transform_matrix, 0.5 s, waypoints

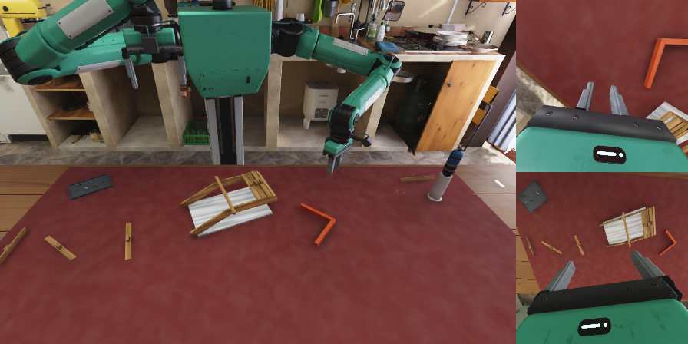R 444 -232 464, 0 0 -100, 0 100 0, 110. L 480 312 115, 1 0 -100, 50 -87 1, 32. Base. Camera 1194 -165 700, -77 21 -60, 25 97 1
right matrix: -1.000 -0.002 -0.004 0.444 -0.002 1.000 0.000 -0.232 0.004 0.000 -1.000 0.464; gripper: 0.110
left matrix: 0.867 0.498 0.005 0.480 0.498 -0.867 -0.004 0.312 0.003 0.006 -1.000 0.115; gripper: 0.032
base: 0.000 0.000 0.000

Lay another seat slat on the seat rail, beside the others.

right matrix: -1.000 -0.002 -0.004 0.444 -0.002 1.000 0.001 -0.232 0.004 0.001 -1.000 0.464
left matrix: 0.401 0.916 0.004 0.483 0.916 -0.401 -0.001 0.414 0.001 0.004 -1.000 0.105
